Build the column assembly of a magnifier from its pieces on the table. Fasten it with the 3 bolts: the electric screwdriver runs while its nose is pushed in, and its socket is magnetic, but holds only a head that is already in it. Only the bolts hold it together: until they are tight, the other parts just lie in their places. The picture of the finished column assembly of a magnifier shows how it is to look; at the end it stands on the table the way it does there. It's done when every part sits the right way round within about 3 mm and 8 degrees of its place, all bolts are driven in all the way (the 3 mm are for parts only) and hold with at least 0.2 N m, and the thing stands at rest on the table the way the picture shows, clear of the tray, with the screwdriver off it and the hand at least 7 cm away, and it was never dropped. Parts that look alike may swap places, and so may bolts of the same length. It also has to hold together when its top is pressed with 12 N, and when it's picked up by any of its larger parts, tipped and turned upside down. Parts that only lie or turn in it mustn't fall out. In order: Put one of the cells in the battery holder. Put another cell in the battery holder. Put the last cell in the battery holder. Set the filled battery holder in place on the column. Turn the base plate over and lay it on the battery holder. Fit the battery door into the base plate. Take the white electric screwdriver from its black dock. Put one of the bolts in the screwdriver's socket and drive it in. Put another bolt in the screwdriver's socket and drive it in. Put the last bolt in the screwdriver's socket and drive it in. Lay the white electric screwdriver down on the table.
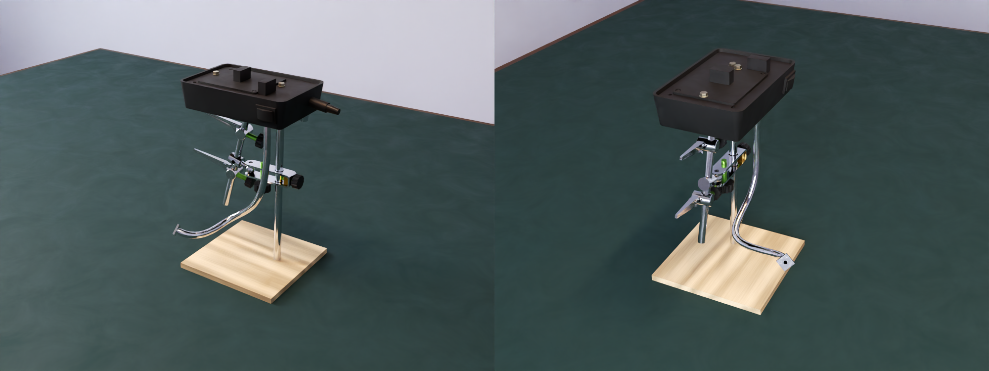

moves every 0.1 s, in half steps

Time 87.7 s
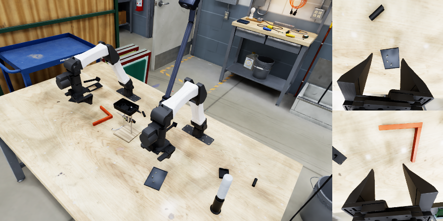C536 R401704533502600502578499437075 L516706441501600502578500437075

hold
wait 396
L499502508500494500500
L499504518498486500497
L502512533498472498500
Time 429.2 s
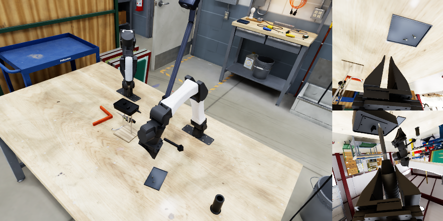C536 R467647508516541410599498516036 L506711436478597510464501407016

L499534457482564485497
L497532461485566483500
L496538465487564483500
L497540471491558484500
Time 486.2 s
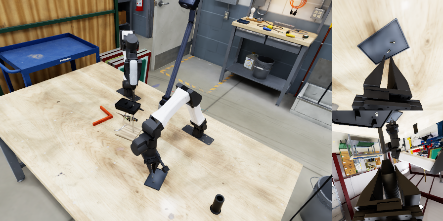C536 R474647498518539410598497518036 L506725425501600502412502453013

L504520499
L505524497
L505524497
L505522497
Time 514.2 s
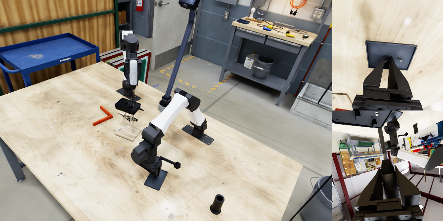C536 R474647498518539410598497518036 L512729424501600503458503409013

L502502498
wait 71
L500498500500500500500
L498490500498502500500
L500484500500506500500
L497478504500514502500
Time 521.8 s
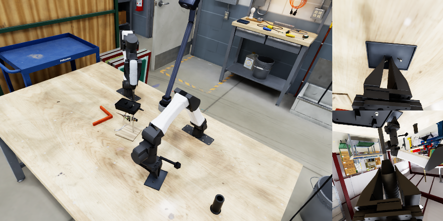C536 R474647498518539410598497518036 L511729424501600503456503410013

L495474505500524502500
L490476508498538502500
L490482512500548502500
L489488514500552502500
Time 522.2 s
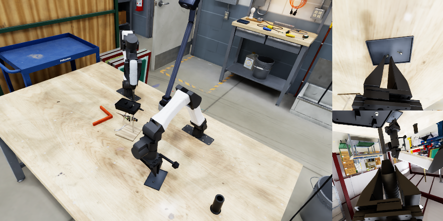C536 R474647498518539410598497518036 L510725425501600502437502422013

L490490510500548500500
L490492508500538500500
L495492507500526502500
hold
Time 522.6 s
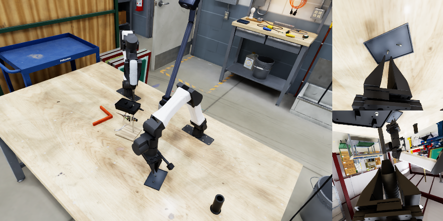C536 R474647498518539410598497518036 L508724427501600502419502441013

hold
hold
hold
L496496501
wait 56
L496498499
L496502499500496500500
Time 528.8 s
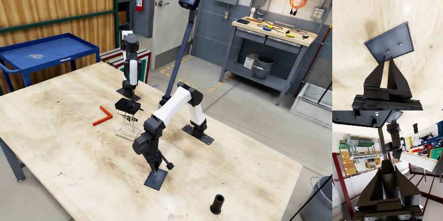C536 R474647498518539410598497518036 L509724427501600502418502442013

L494508499500494500500
L496516499500488500500
L496524501500486498500
L498526502500488498500
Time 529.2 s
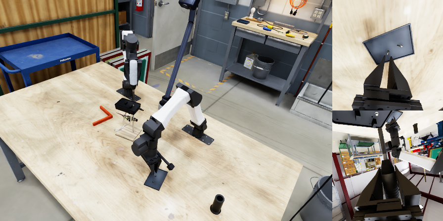C536 R474647498518539410598497518036 L508727427501600502423502436013

L500524502500490498500
L500518502
L498516502
L500514502
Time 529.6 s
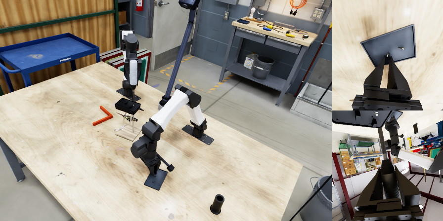C536 R474647498518539410598497518036 L508729427501600502425502434013

hold
hold
L500508502500500498487
hold
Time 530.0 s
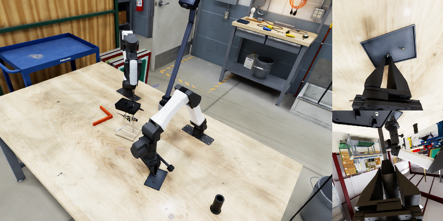C536 R474647498518539410598497518036 L508729427501600502426502433002

hold
hold
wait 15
R502428488472498495500 L500506500500500500500
R504418489468496496500 L500498498
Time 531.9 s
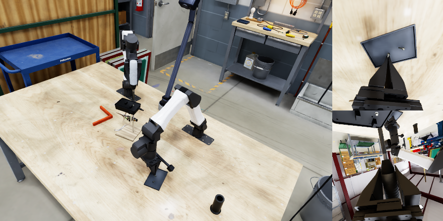C536 R474647498518539410598497518036 L508729427501600502426502433001

R508408491464490498500 L498488500500498502500
R509402494459484501500 L496480501501490506500
R513396496457476505500 L495474505501482508500
R516392501454472508500 L496468511502468513500
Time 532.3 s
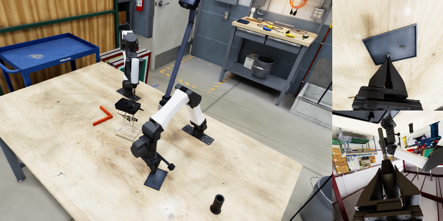C536 R476644498526534410596502529036 L508727428499600504430502429001

R517390505452468510500 L497464520503456517500
R519386507449466511500 L489460527505446519500
R517388509449466511500 L486460534508442522500
R517394507451468512500 L484462536512440522500
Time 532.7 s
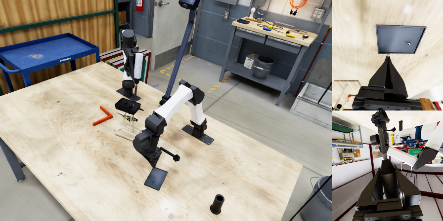C536 R479638500543526414587514548036 L506721432486599504458498409001

R520394503451468514500 L479462539514438523500
R524390502449468515500 L479460541519440522500
R526388503447466515500 L478458543521440522500
R528396501449466513500 L476456543524440523500
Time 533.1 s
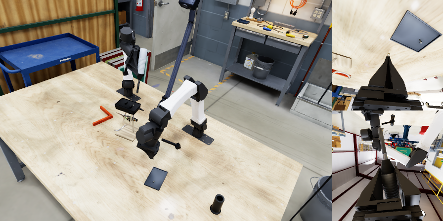C536 R483632501559520422572531562036 L502713440469595507498506400001

R526402501453468514500 L477454541527442521500
R528404501453468514500 L474452542529444521500
R528402503451470514500 L472448546531446520500
R525406506451472512500 L471444550535446520500
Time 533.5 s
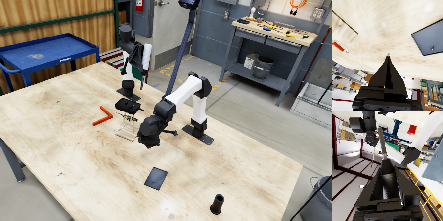C536 R488626500573516433554547570036 L497704449453588510533528410001

R519412507454476508500 L472440546537446519500
R516420511460482505500 L472436546539450519500
R510426510465488502500 L472432542541452519500
L472428544544454518500
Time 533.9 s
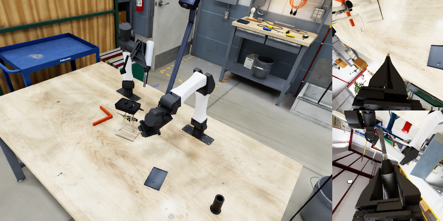C536 R491622500579513440543557570036 L491692458438578513556555437001

R505436507472494499500 L474426544546456516500
R503438507 L481422541550458515500
L485422540552462515500
L487416540554466514500
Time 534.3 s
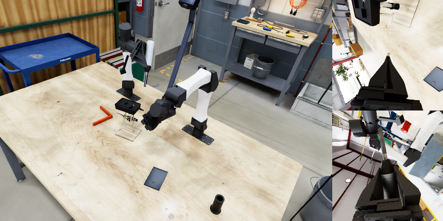C536 R491621501580513441542558570036 L487677466427566518562575478001

L491414539555466512500
L495412538557468510500
L499414538557472510500
L501418539555478508500
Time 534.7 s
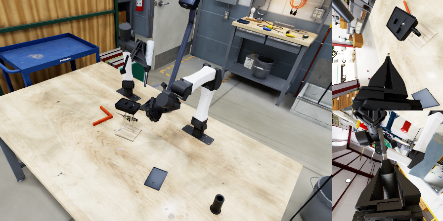C536 R491621500580513441542557570036 L485661474418552524557580521001

L504426537550482505500
L505436531540488503500
L505450527528494503500
L505468519514496500500
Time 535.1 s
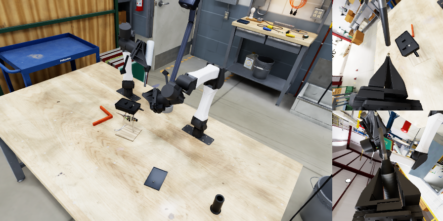C536 R491621500580513441542557570036 L486649480414542530552571548001

L502480513
hold
L501492504500500502500
hold
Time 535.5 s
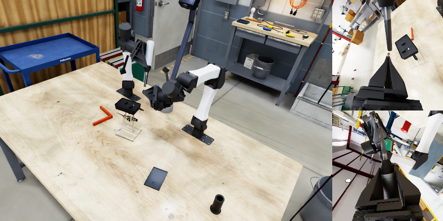C536 R491621500580513441542557570036 L486647481414542529551570550001

hold
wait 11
L503498505500500500500
L506502509
L508500514
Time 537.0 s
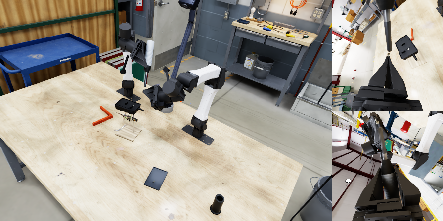C536 R491621500580513441542557570036 L486646482414542529551570550001

L504494511
L503490509
L501490506
L501490504
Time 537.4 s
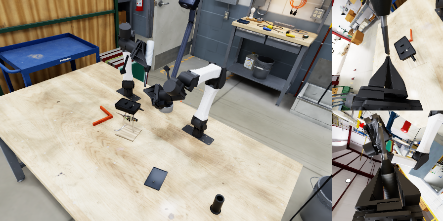C536 R491621500580513441542557570036 L487646483414542530551569550001

R501440506476498498500 L501490504
R501442504 L503490505500500502500
R498446502478500498500 L503492505500502502500
R498448502
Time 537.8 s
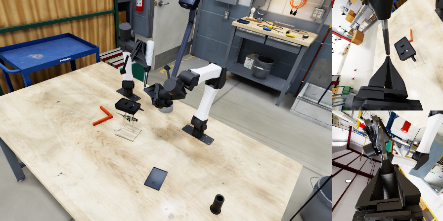C536 R491622500580513441542557570036 L487645483414542530551570550001

R498448502478498498500 L501492506502502502500
R502450500
R500454500480500499500 L501490504501504504500
R496456497480502499500
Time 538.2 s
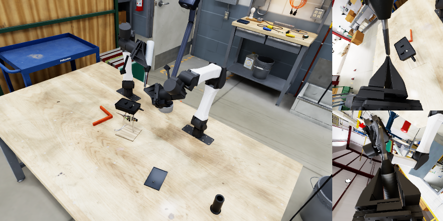C536 R491622500580513442542557570036 L487645483414542530551569551001

R492456497482504499500
R498456500482500499500 L501488506
R500454502 L501486504
R502454502 L502486500
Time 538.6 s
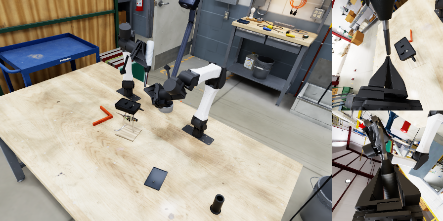C536 R491622501580513442542557571036 L487645483414542530551569551001

R500458502482500497500 L500486502
R498460500484500497500 L499486504510500502500
R502464500 L501484506523498496500
R502466500486500500500 L505488507534494490500
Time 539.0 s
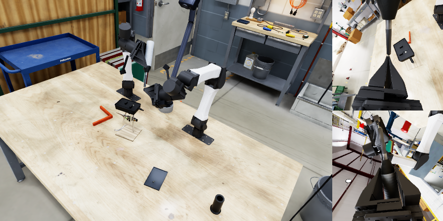C536 R491622500580513442542557570036 L487645483415542532553562558001

L506490513539496489500
R498466498 L504490513532498493500
hold
L505486507510502504500
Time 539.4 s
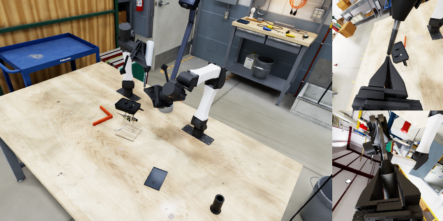C536 R491622500580513442542557571036 L487645484417543535554548569001

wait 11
R498466498
R497470493486502500500 L504482513505506507500
R498474489488504500500 L505478517506508509500
R496476489489508496500 L507476517506508511500
R492476488490516490500 L507472517
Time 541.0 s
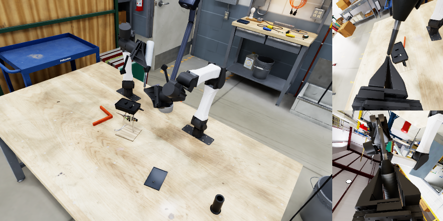C536 R491622500579513441543556571036 L487646484417542536555547569001

R494478491488520486500 L507470517504510513500
R494480491488522486500
R491480492489526482500 L507468519
R491478492490530476500
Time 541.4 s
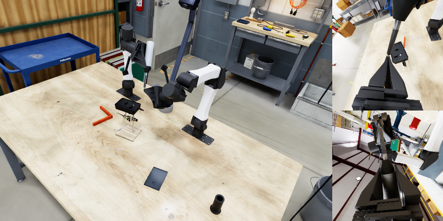C536 R491622500573505431557552564036 L487646484417542537555547569001

R489478494489534472500
R489480494489536472500
R491480494491536472500
R489480496491536472500
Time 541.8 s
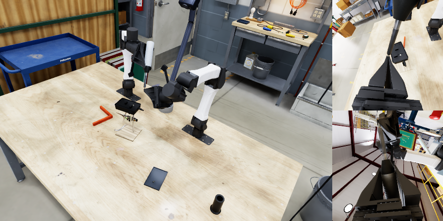C536 R491622500557493418576541549036 L487646484417542537555547569001

R489482496491536470500
R489482496491536470500
R491486494493536470500
R491490494495536471500 L507468519
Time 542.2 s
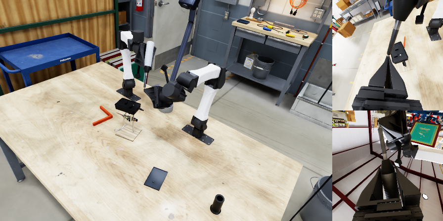C536 R490621500536484408591527531036 L487646484417542537555547569001

R493490495493534470500 L505472517504508511500
R492490497493532472500 L503476515503506509500
R494482499492524478500 L504482511503504507500
R495468505489512484500 L503484509501504506500
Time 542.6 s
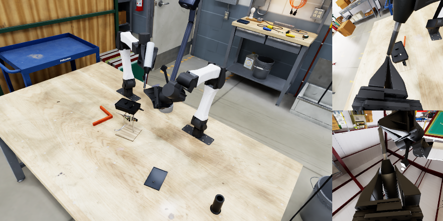C536 R490622499514480403598513512036 L487646483417543535554546570001

R496456510486502487500 L502484511
R496448511482500489500
R496446513 L502482511503504507500
R496444513482500487500
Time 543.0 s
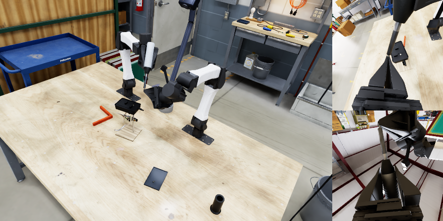C536 R490622499512479403599512510036 L487646484417543536554546570001

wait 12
L503486509
R496440513480500486500 L501494504504502503500
R496436513478500486500 L502500502504502501500
R495432515476498486500 L500502502504502499500
R495428515 L500502502504502499514
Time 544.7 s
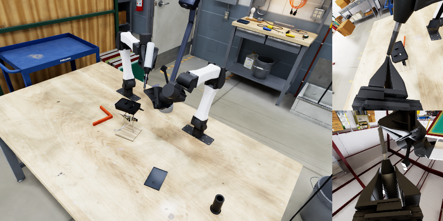C536 R490622499512479403599512510036 L487647483417544536554546570001

L500502502504500501510
hold
L502500502502502500500
L502498502
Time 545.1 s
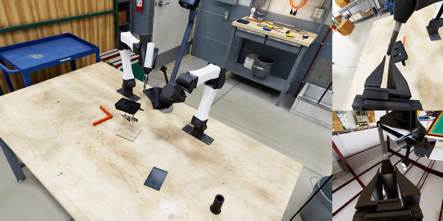C536 R490623499512480403599512510036 L487647483418544536555545571011

hold
hold
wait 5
R491422519 L502494498
R486414522476498486500 L511490494500502502500
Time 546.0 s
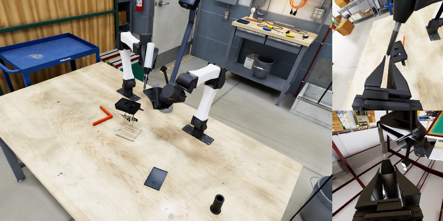C536 R489623499512480403599512510036 L488647483418544536555545571011

R482414521482498487500 L520490489493502505500
R476422512488498490500 L526492488487506506500
R467434500495498491500 L527498497478510508503
R459452491503496492500 L527500507467516513500
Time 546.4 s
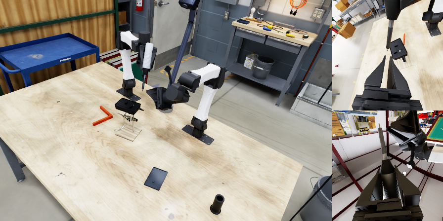C536 R487624498513489401598513512036 L492646482417544535556553564013

R452468483509496494500 L523508518458522517496
R448480483514498492500 L513516529450526520500
R449482487514500488500 L507520532446528521500
R450480495513500486500 L505524531445530523500
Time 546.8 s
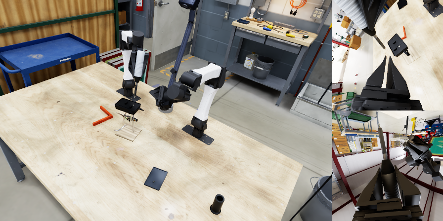C536 R478635494514516402598510516036 L495649486418545535556576534008

R453476500509500483500 L504528525445530523500
R461470503503502484500 L504530523446528521500
R473466501497502485500 L502528521444528521503
R489464496492500488500 L503526519445528523503
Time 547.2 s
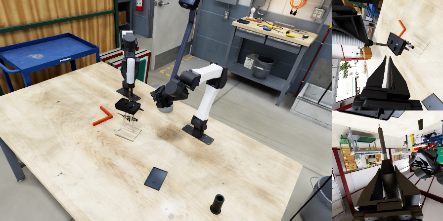C536 R469645496515536408599500516036 L496655491418546534546588492011

R500458490483500491500 L502526514445528523497
R511446486473500493500 L502526513445528523500
R513438484469500492500 L500524510443528523500
R513434486 L499524506445528523500
